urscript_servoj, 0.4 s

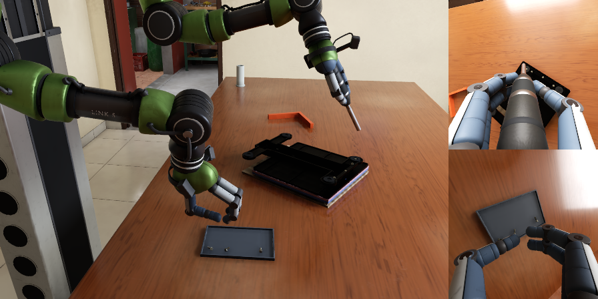R joints -11 -15 95 14 -89 14, 390 -129 71, 48 12 -87, 87 -18 46, 9, tips 0 -13 130, 12 12 131, -12 13 131. L joints 0 9 95 27 -82 77, 623 198 238, 47 22 -86, -3 -97 -26, 19, tips 0 21 145, 12 -16 146, -12 -15 145. Torso joints 783. Base. Camera 512 -728 511, -18 89 -42, 98 19 -2
servoj([-0.1936, -0.2690, 1.6662, 0.2466, -1.5477, 0.2473]) # right
rq_move(237) # right
set_thumb([0.000, -0.013, 0.130]) # right
set_index([0.012, 0.012, 0.131]) # right
set_middle([-0.012, 0.013, 0.131]) # right
servoj([-0.0050, 0.1600, 1.6585, 0.4787, -1.4336, 1.3450]) # left
rq_move(216) # left
set_thumb([0.000, 0.021, 0.145]) # left
set_index([0.012, -0.016, 0.146]) # left
set_middle([-0.012, -0.015, 0.145]) # left
set_torso([0.783])
set_base([0.000, 0.000, 0.0000])

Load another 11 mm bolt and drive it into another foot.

servoj([-0.1930, -0.2987, 1.6605, 0.0175, -1.4353, -0.2950]) # right
servoj([-0.0548, -0.0259, 1.8747, 0.3649, -1.5686, 0.6984]) # left
rq_move(246) # left
set_thumb([0.000, -0.011, 0.129]) # left
set_index([0.012, 0.009, 0.134]) # left
set_middle([-0.012, 0.007, 0.135]) # left
